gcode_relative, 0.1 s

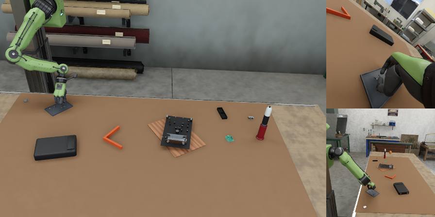R 212 -466 784, 0 -7 -100, -3 -100 7, 3, tips 17 34 106, 18 60 108, 6 43 74, -10 40 66. Base. Camera 858 -2000 1953, -1 80 -60, 100 4 4

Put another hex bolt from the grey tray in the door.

G91 G1 X0.8 Y0.1 Z-4.9 A0.6 B0.0 C0.2 S3.2
